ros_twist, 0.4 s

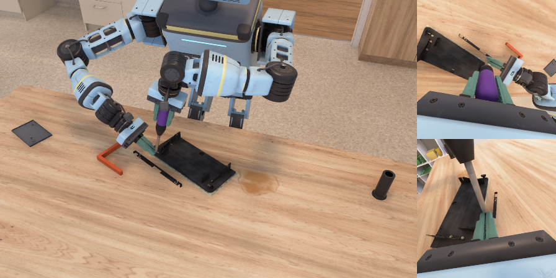R 490 -83 76, 15 84 -53, 98 -18 -1, 2. L 498 -30 236, -4 -25 -97, 0 -97 25, 34. Base. Camera 1341 382 942, -73 -22 -65, -30 95 1

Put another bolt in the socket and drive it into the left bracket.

right_twist: {linear: {x: 0.000, y: 0.000, z: 0.001}, angular: {x: 0.00, y: 0.00, z: 0.00}}
right_gripper: {position: 0.000}
left_twist: {linear: {x: -0.001, y: -0.005, z: -0.011}, angular: {x: 0.00, y: 0.00, z: 0.00}}
left_gripper: {position: 0.025}
cmd_vel: {linear: {x: 0.000, y: 0.000}, angular: {z: 0.000}}
